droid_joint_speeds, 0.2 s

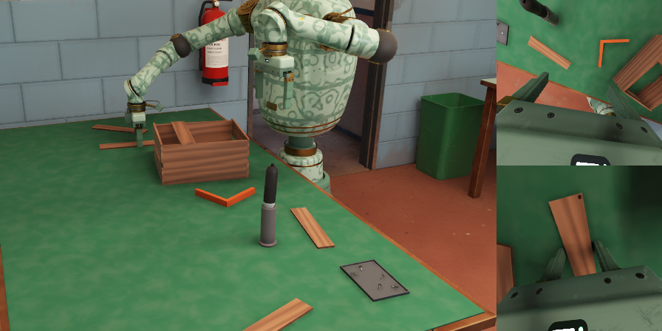R joints 64 46 -82 72 96 -81 70, 512 -346 13, 0 0 -100, 33 94 0, 55. L joints 102 67 -81 103 141 -129 83, 451 373 337, 0 0 -100, 0 -100 0, 110. Torso joints 343. Base. Camera 1393 1532 741, -56 -74 -37, -81 59 2

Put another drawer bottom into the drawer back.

[0.00, 0.00, 0.00, -0.01, 0.01, 0.00, -0.01, 0.53, 0.00, 0.00, 0.00, 0.00, 0.00, 0.00, 0.00, 0.00, 0.000, 0.000, 0.000, 0.00]
